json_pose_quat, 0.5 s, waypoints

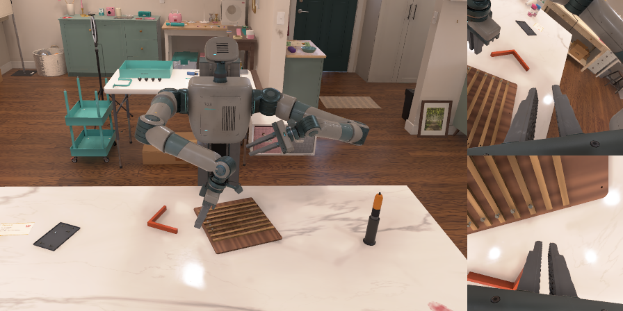R 678 -88 828, 2 -37 -93, 99 -11 6, 11. L 449 121 1028, -1 -91 -42, -70 -29 65, 24. Base. Camera 1974 -41 1775, -89 5 -45, 5 100 3
{"right": {"position": [0.678, -0.088, 0.828], "rotation": [0.146, 0.735, 0.651, -0.117], "gripper": 0.011}, "left": {"position": [0.449, 0.121, 1.028], "rotation": [0.501, 0.778, -0.321, 0.200], "gripper": 0.024}, "base": [0.000, 0.000, 0.000]}

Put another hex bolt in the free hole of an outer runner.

{"right": {"position": [0.704, -0.190, 0.828], "rotation": [0.222, 0.901, 0.353, -0.122]}, "base": [0.000, -0.001, 0.000]}
